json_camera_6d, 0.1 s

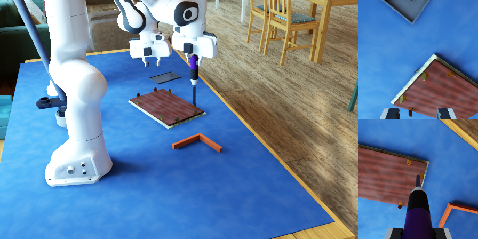R 61 -235 1466, 1 87 49, 77 30 -56, 31. L -131 -268 1762, 8 95 31, 96 2 -29, 40. Camera 758, -2 -87 -49
{"right": {"position": [0.061, -0.235, 1.466], "rotation": [0.633, -0.389, 0.669, 0.774, 0.305, -0.555], "gripper": 0.031}, "left": {"position": [-0.131, -0.268, 1.762], "rotation": [0.284, -0.315, 0.905, 0.956, 0.016, -0.294], "gripper": 0.040}}

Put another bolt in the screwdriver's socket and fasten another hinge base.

{"right": {"position": [0.061, -0.217, 1.468], "rotation": [0.633, -0.383, 0.673, 0.774, 0.302, -0.556], "gripper": 0.000}, "left": {"position": [-0.129, -0.268, 1.755], "rotation": [0.379, -0.386, 0.841, 0.924, 0.112, -0.365], "gripper": 0.040}}
